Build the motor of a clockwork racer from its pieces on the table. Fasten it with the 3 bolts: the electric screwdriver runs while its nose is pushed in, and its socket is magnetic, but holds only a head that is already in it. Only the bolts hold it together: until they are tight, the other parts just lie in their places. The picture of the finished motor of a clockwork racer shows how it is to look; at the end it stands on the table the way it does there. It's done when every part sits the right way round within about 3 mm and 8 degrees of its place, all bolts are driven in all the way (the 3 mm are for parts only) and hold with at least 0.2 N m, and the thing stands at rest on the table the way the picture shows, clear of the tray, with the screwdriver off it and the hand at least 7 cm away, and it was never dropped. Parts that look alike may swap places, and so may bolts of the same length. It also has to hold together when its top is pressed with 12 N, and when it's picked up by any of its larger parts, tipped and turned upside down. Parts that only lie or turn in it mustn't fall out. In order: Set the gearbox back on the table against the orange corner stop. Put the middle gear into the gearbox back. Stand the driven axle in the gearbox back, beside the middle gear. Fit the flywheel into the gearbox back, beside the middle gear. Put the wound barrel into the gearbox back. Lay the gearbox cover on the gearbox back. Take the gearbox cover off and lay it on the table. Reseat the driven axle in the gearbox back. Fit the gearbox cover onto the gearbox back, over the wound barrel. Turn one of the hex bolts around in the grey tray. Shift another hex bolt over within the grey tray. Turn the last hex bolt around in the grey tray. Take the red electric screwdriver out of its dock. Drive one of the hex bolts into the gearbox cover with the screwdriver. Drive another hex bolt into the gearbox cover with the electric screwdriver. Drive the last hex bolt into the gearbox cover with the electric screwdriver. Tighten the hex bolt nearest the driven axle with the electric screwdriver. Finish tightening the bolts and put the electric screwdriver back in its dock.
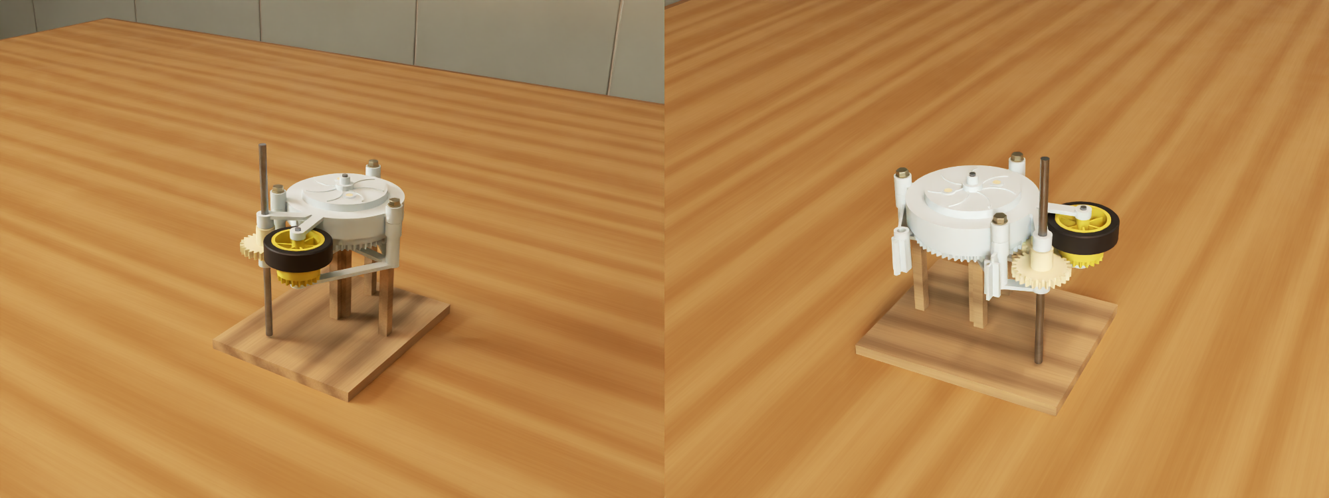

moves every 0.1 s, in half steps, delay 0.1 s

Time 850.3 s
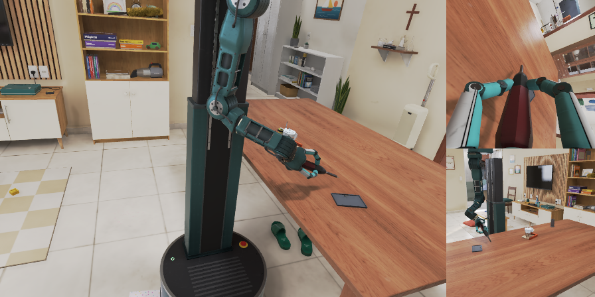C526 R600632495585544528548455424025t500478649i517510649m482510648e504576494

Rt499530481i485475486m521475481 B433500500
Rt499530481i485475486m521475481 B432500500
Rt499530482i485475486m521475482 B433500499
Rt499530482i485475486m521475482 B435500499
Rt499530481i485475486m521475481 B439500500
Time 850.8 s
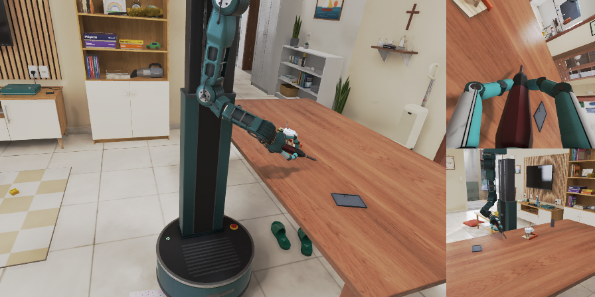C526 R588632530585544528548455424025t500478649i517510649m482510648e492576529

Rt499530481i485475486m521475481 B444500500
Rt499530481i485475486m521475481 B451500500
Rt499530481i485475486m521475481 B458500500
Rt499530482i485475486m521475482 B467500500
Rt499530482i485475486m521475482 B476500500
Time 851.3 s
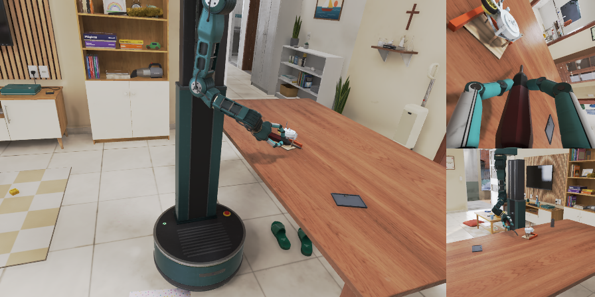C526 R578632557585544528548455424025t500478649i517510649m482510648e483576556

Rt499530481i485475486m521475481 B486500500
Rt499530481i485475486m521475481
Rt499530481i485475486m521475481
Rt499530481i485475486m521475481
Rt499530481i485475486m521475481
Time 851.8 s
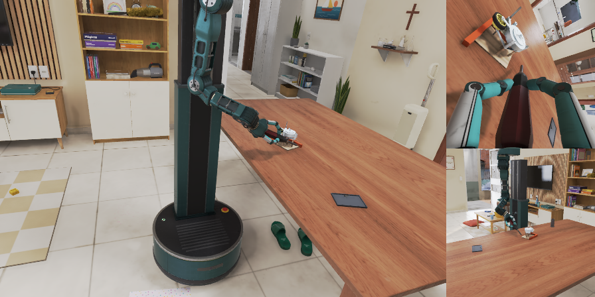C526 R576632564585544528548455424025t500478649i517510649m482510648e481576563

Rt499530481i485475486m521475481
Rt499530481i485475486m521475481
Rt499530481i485475486m521475481
Rt499530482i485475486m521475482
Rt499530481i485475486m521475481
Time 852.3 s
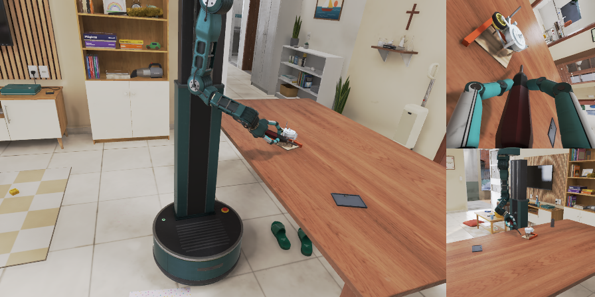C526 R576632564585544528548455424025t500478649i517510649m482510648e481576563

Rt499530481i485475486m521475481
Rt499530481i485475486m521475481
Rt499530481i485475486m521475481
Rt499530481i485475486m521475481
Rt499530481i485475486m521475481
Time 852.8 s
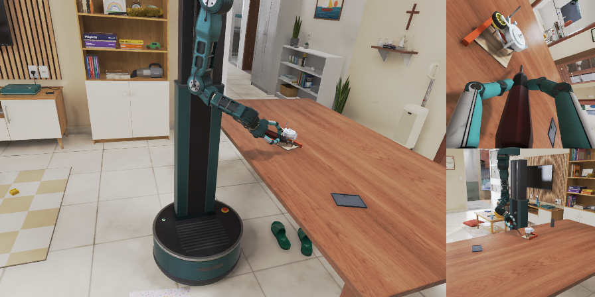C526 R576632563585544528548455424025t500478649i517510649m482510648e481576563

Rt499530481i485475486m521475481
Rt499530481i485475486m521475481
Rt499530481i485475486m521475481
Rt499530481i485475486m521475481
Rt499530481i485475486m521475481
Rt499530481i485475486m521475481
Rt499530481i485475486m521475481
Rt499530481i485475486m521475481
Rt499530481i485475486m521475481
Rt499530481i485475486m521475481
Rt499530481i485475486m521475481
Rt499530481i485475486m521475481
Rt499530481i485475486m521475481
Rt499530481i485475486m521475481
R502494500496496498500t499530481i485475486m521475481
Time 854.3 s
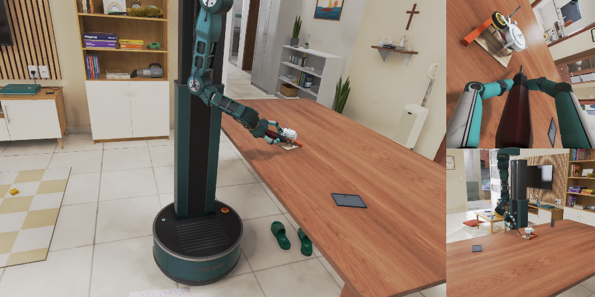C526 R576632563585544528548455424025t500478649i517510649m482510648e481576563

R510482501490488493500t499530481i485475486m521475481
R518470501483480489500t499530482i485475486m521475482
R526462500473472484500t499530482i485475486m521475482
R532456498467464482500t499530481i485475486m521475481
R534450498463460479500t499530481i485475486m521475481
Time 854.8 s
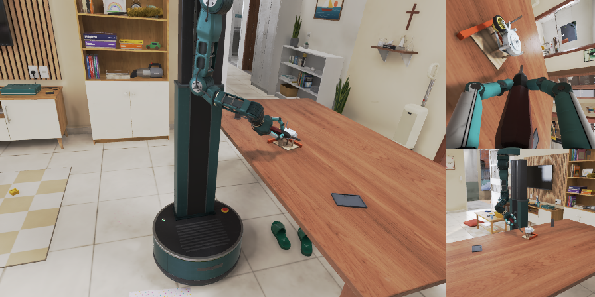C526 R581626564584541536555439442025t500478649i517510649m482510648e483576561

R534450498461458479500t499529482i485475486m521475482
R534450498461458479500t499529482i485475486m521476482
R536448498461458479500t499530482i485475486m521476482
R536444496459458479500t499530481i485475486m521476482
R536444494459458479500t499530481i485475486m521476482
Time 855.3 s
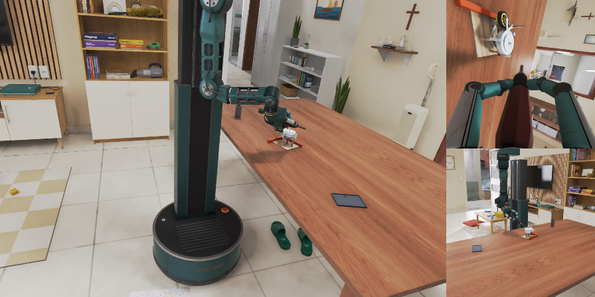C526 R590612564573542553554416492025t500478649i517510649m482510648e494577556

R538442495461458477500t499529482i485475486m521476482
R541438493461458477500t499529482i485475486m521476482
R543436493461458477500t499530482i485475486m521476482
R545434493461458477500t499530481i485475486m521476482
R545430493463456477500t499530481i485475486m521476482
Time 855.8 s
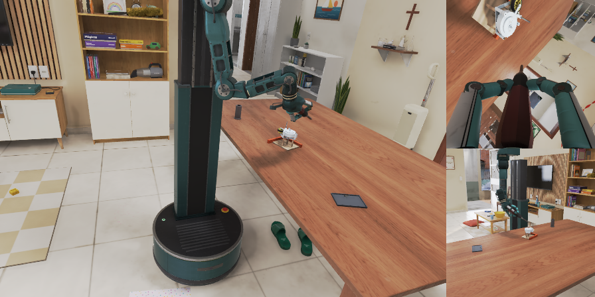C526 R601596562559550563528414543025t500478649i517510649m482510648e510575551

R546428495466456476500t499529482i485475486m521476482
R550430499466456474500t499529482i485475486m521476482
R550434503468454474500t499530481i485475486m521476482
R550438507470454476500t499530481i485475486m521476482
R547442513470454476500t499530481i485475486m521476482
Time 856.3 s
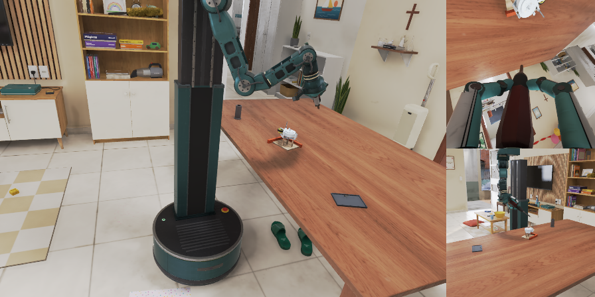C526 R614578562543560567484432571025t500478649i517510649m482510648e530568548

R543450523469452478500t499530481i485475486m521476482
R536464533467452480500t499530481i485475486m521476482
R527478546465452484500t499530481i485475486m521476482
R514496559463454487500t499530481i485475486m521476482
R497512572460456493500t499530481i485475486m521476482
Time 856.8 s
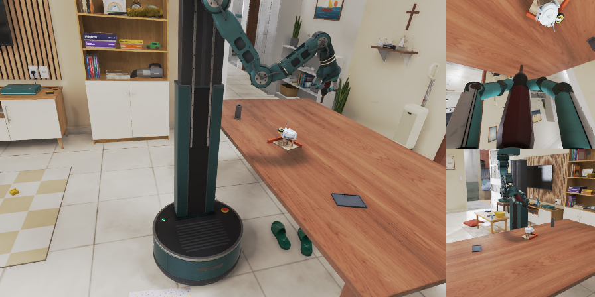C526 R623569571524575562440461570025t500478649i517510649m482510648e545559551

R480528581458458497500t499530481i485475486m521476482
R466536582456464499500t499530481i485475486m521476482
R451540577456470501500t499530481i485475486m521476482
R439540568456474503500t499530481i485475486m521476482
R434536558458478501500t499530481i485475486m521476482
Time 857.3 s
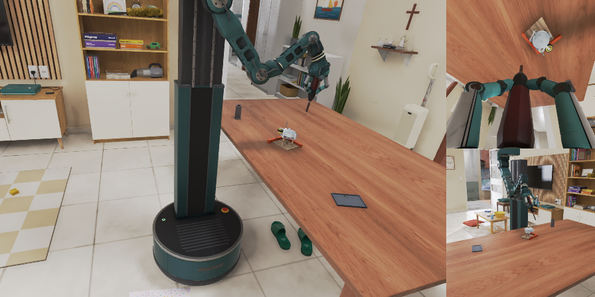C526 R615579591507595532417488555025t500478649i517510649m482510648e544559567

R432534550462482499500t499530481i484475486m521476482
R445536538470488500500t499530481i484475486m521476482
R464542524480494501500t499530481i484475486m521476482
R483542511490496499500t499530481i484475485m521476482
R494534502t499530481i484475485m521476482
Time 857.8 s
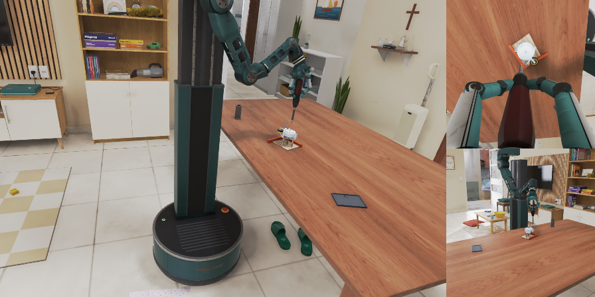C526 R601591601505600504411502545025t500478649i518510649m482510648e533564578

R498524500t499530481i484475485m521476482
Rt499530481i484475485m521476482
Rt499530481i484475485m521476482
Rt499530481i484475485m521476482
Rt499530481i484475485m521476482
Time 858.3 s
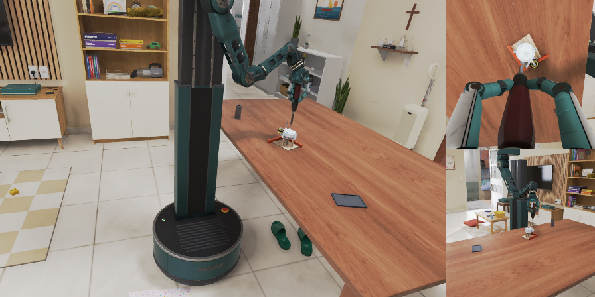C526 R601595601505600504411503545025t500478649i518510649m482510648e530566577

Rt499530481i484475485m521476482
Rt499530481i484475485m521476482
R498498500t499530481i484475485m521476482
Rt499530481i484475485m521476482
Rt499530481i484475485m521476482
Rt499530481i484475485m521476482
Rt499530481i484475485m521476482
Rt499530481i484475485m521476482
Rt499530481i484475485m521476482
Rt499530481i484475485m521476482
Rt499530481i484475485m521476482
Rt499530481i484475485m521476482
Rt499530481i484475485m521476482
Rt499530481i484475485m521476482
Rt499530481i484475485m521476482
Rt499530481i484475485m521476482
Rt499530481i484475485m521476482
Rt499530481i484475485m521476483
Rt499530481i484475485m521476483
Rt499530481i484475485m521476483
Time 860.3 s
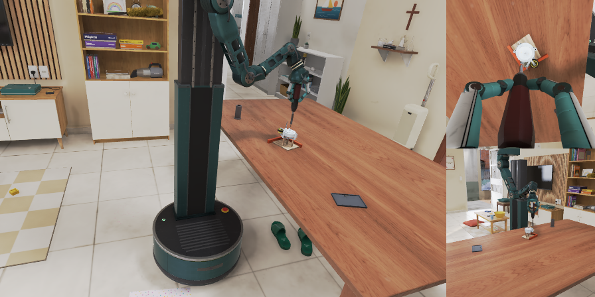C526 R601595601505600504411503545025t500478649i518510649m482510649e530566577

Rt499530481i484475485m521476482
Rt499530481i484475485m521476482
Rt499530481i484475485m521476482
Rt499530481i484475485m521476482
Rt499530481i484475485m521476482
Rt499530481i484475485m521476482
Rt499530481i484475485m521476482
Rt499530481i484475485m521476482
Rt499530481i484475485m521476482
Rt499530481i484475485m521476482
Rt499530481i484475485m521476482
Rt499530481i484475485m521476482
Rt499530481i484475484m521476482
Rt499530481i484475484m521476482
Rt499530481i484475484m521476482
Ri484475485m521476482
Rt499530482i484475485m521475482
Rt499530482i484475485m521475482
Ri484475485m521475482
Rt499530481i484475485m521475482
Rt499530481i484475485m521475482
Rt499530481i484475485m521475482
Rt499530482i484475485m521475482
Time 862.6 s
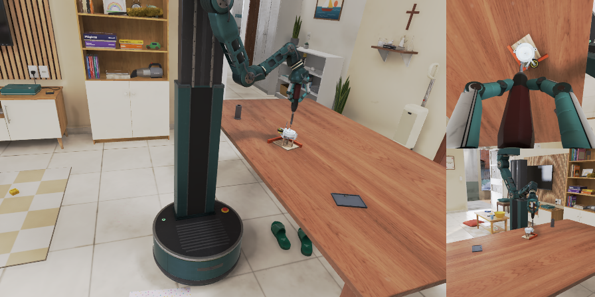C526 R601595601505600504411503545025t500478649i517510649m482510649e530566577

Rt499530482i484475485m521475482
Ri484475485m521475482
Rt499530481i484475484m521475481
Rt499530481i484475485m521475482
Ri484475485m521475482
Rt499530482i484475485m521475482
Rt499530482i484475485m521475482
Rt499530482i484475485m521475482
Rt499530481i484475484m521475481
Rt499530481i484475484m521475481
Rt499530482i484475485m521475482
Rt499530482i484475485m521475482
Rt499530482i484475485m521475482
Rt499530481i484475484m521475481
Rt499530481i484475484m521475481
Rt499530482i484475485m521475482
Rt499530482i484475485m521475482
Rt499530482i484475485m521475482
Rt499530481i484475484m521475481
Rt499530481i484475484m521475481
Rt499530482i484475485m521475482
Rt499530482i484475485m521475482
Rt499530482i484475485m521475482
Rt499530481i484475484m521475481
Rt499530481i484475484m521475481
Rt499530482i484475485m521475482
Rt499530482i484475485m521475482
Rt499530482i484475485m521475482
Rt499530481i484475484m521475481
Rt499530481i484475484m521475481
Rt499530482i484475485m521475482
Rt499530482i484475485m521475482
Rt499530482i484475485m521475482
Rt499530481i484475484m521475481
Rt499530481i484475484m521475481
Rt499530482i484475485m521475482
Rt499530482i484475485m521475482
Rt499530482i484475485m521475482
Rt499530481i484475484m521475481
Rt499530481i484475484m521475481
Rt499530482i484475485m521475482
Rt499530482i484475485m521475482
Rt499530482i484475485m521475482
Rt499530481i484475484m521475481
Rt499530481i484475484m521475481
Rt499530482i484475485m521475482
Rt499530482i484475485m521475481
Rt499530482i484475485m521475481
Rt499530481i484475484m521475481
Rt499530481i484475484m521475481
